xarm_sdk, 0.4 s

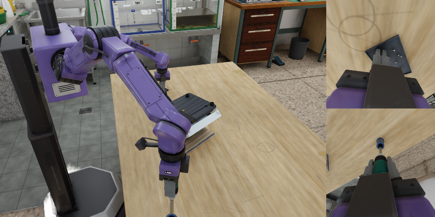R 233 -770 239, 0 0 -100, -60 -80 0, 36. L 626 133 15, 0 0 -100, -96 27 0, 5. Base. Camera 7 -1210 827, 35 76 -55, 90 -43 -1
right.set_servo_cartesian([232.8, -770.2, 239.5, -180.0, 0.2, -36.8])
right.set_gripper_position(325)
left.set_servo_cartesian([626.4, 132.9, 15.0, 179.9, 0.0, -105.7])
left.set_gripper_position(42)
base.move(0.0, 0.0, 0.0)

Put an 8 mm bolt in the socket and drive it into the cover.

right.set_servo_cartesian([233.0, -769.7, 240.9, -179.9, 0.2, -36.8])
right.set_gripper_position(235)
left.set_servo_cartesian([626.4, 132.9, 14.9, 179.8, 0.1, -105.8])
left.set_gripper_position(0)
